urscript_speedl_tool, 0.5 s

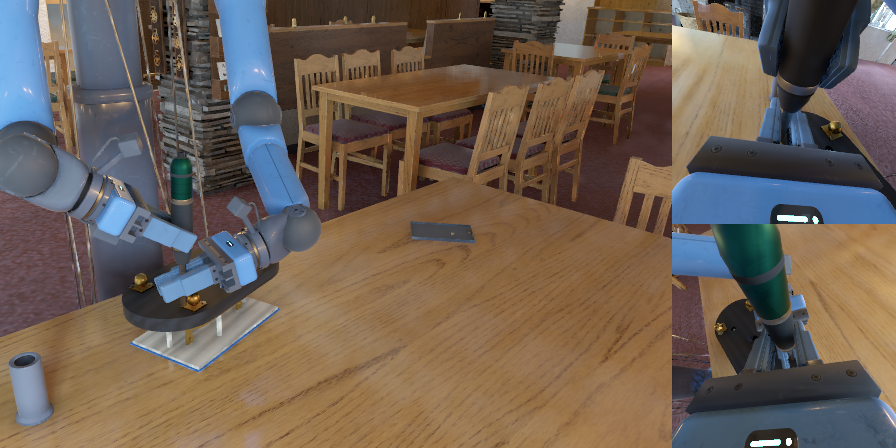R -209 354 796, 72 56 40, 46 3 -89, 30. L -232 433 785, -82 23 -52, -54 -3 84, 14. Base. Camera 573, 1 38 92, 100 -3 0

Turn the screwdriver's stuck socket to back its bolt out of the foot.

speedl(in_tool([0.000, -0.002, 0.000, 0.00, 0.00, -0.02]), a=5) # right
rq_move(254) # right
speedl(in_tool([0.002, -0.006, -0.001, 0.32, 0.00, -0.08]), a=5) # left
rq_move(255) # left
set_base([0.000, 0.000, 0.000])
